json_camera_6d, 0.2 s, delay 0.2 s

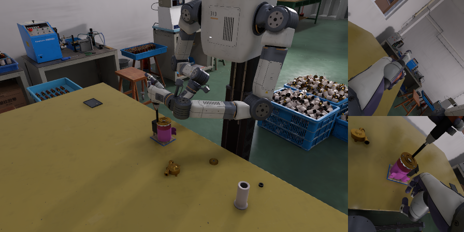R 41 3 1246, 2 86 50, -92 21 -33, 5, tips 18 33 106, 18 61 108, 6 44 74, -10 40 66, -21 39 59. L -79 -157 1117, -5 -56 82, 100 4 8, 0, tips 66 -94 80, 22 -47 81, 5 -44 80, -11 -37 74, -28 -43 74. Base. Camera 712, -2 -86 -50
{"right": {"position": [0.041, 0.003, 1.246], "rotation": [0.387, 0.457, -0.801, -0.922, 0.209, -0.326], "gripper": 0.005, "thumb": [0.018, 0.033, 0.106], "index": [0.018, 0.061, 0.108], "middle": [0.006, 0.044, 0.074], "ring": [-0.010, 0.040, 0.066], "little": [-0.021, 0.039, 0.059]}, "left": {"position": [-0.079, -0.157, 1.117], "rotation": [0.080, -0.825, -0.560, 0.996, 0.040, 0.083], "gripper": 0.000, "thumb": [0.066, -0.094, 0.080], "index": [0.022, -0.047, 0.081], "middle": [0.005, -0.044, 0.080], "ring": [-0.011, -0.037, 0.074], "little": [-0.028, -0.043, 0.074]}, "base": [0.000, 0.000, 0.000]}

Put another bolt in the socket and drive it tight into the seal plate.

{"right": {"position": [0.040, 0.004, 1.246], "rotation": [0.387, 0.458, -0.801, -0.922, 0.210, -0.325], "gripper": 0.005, "thumb": [0.017, 0.033, 0.106], "index": [0.017, 0.061, 0.108], "middle": [0.006, 0.044, 0.074], "ring": [-0.010, 0.040, 0.066], "little": [-0.021, 0.039, 0.059]}, "left": {"position": [-0.079, -0.158, 1.116], "rotation": [0.071, -0.820, -0.568, 0.997, 0.033, 0.076], "gripper": 0.000, "thumb": [0.064, -0.095, 0.080], "index": [0.022, -0.047, 0.077], "middle": [0.005, -0.045, 0.076], "ring": [-0.012, -0.038, 0.070], "little": [-0.029, -0.043, 0.074]}, "base": [0.000, 0.000, 0.000]}
